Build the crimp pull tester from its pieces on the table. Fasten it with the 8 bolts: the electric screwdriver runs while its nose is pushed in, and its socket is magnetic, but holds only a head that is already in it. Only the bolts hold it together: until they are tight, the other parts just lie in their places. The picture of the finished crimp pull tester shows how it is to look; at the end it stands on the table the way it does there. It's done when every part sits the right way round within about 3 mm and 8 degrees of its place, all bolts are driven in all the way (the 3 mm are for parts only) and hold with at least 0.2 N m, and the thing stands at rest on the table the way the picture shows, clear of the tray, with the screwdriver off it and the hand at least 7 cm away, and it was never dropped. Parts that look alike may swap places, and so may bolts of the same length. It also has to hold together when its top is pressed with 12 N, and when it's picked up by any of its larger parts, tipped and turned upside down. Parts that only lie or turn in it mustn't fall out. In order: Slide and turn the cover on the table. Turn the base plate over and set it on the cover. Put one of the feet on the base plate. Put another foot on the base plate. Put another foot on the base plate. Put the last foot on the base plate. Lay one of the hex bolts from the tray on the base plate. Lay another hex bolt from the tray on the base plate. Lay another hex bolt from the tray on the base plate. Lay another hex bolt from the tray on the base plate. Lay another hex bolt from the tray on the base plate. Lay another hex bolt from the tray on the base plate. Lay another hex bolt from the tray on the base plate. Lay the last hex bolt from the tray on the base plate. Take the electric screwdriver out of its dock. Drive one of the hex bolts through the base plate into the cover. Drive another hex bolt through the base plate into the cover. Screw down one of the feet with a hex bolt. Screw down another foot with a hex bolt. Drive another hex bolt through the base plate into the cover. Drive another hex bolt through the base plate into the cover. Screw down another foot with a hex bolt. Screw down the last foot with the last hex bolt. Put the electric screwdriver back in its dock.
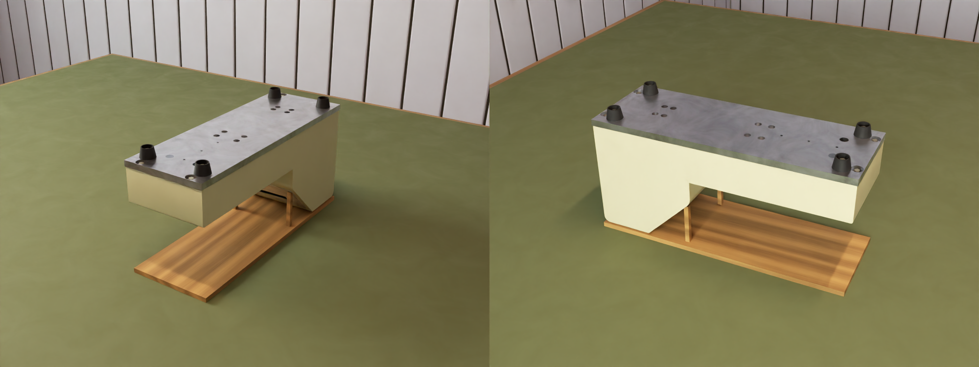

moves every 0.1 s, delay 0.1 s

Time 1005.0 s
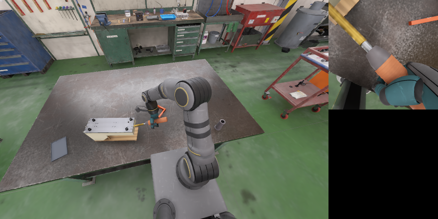C553 R487652325512548413521584549000t530555585i516530560m505529559e521558309

R499499499
R498499499
R498500500
R498500500
R498500500i502508486
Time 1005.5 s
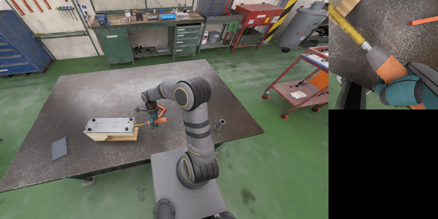C553 R487652324512548413521584549000t530555585i516530560m505529559e521558309

R499500500
R499501500
R500501501
R500501501t498504498
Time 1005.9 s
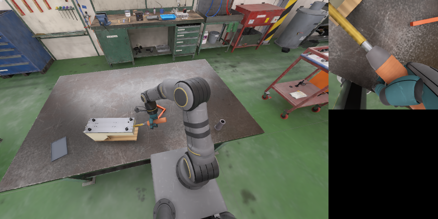C553 R486653324511548413521584549000t530555585i517530560m505529559e521559310

R501501501
R501500500
R500499500
hold
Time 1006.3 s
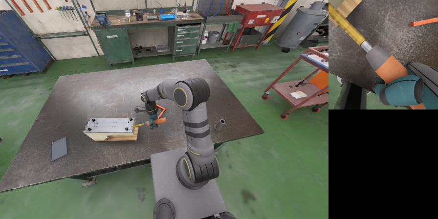C553 R486653324512548413521584549000t530555585i517530560m505529559e520559310

hold
hold
hold
hold
